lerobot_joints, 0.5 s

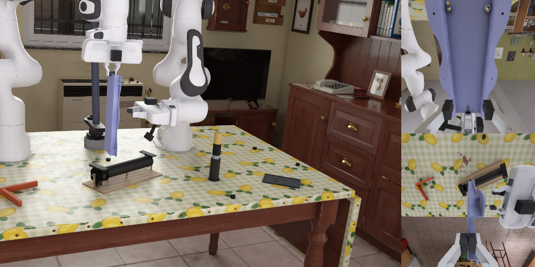R joints 22 -16 14 124 4 72 34, 438 -75 411, 0 -1 -100, 0 100 -1, 2. L joints 30 5 -8 146 110 80 -153, 439 10 269, -1 -100 0, 100 -1 0, 42. Camera 2086 -572 699, -85 45 -27, 44 89 9
{"right_j1.pos": 21.9, "right_j2.pos": -16.0, "right_j3.pos": 13.8, "right_j4.pos": 123.7, "right_j5.pos": 3.6, "right_j6.pos": 72.1, "right_j7.pos": 34.3, "right_grip.pos": 2, "left_j1.pos": 30.4, "left_j2.pos": 4.9, "left_j3.pos": -7.6, "left_j4.pos": 146.1, "left_j5.pos": 110.2, "left_j6.pos": 79.8, "left_j7.pos": -152.8, "left_grip.pos": 53}

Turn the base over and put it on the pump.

{"right_j1.pos": 22.0, "right_j2.pos": -15.9, "right_j3.pos": 13.7, "right_j4.pos": 123.3, "right_j5.pos": 4.0, "right_j6.pos": 72.4, "right_j7.pos": 34.0, "right_grip.pos": 1, "left_j1.pos": 30.6, "left_j2.pos": 5.1, "left_j3.pos": -7.3, "left_j4.pos": 145.9, "left_j5.pos": 110.7, "left_j6.pos": 79.4, "left_j7.pos": -152.6, "left_grip.pos": 53}
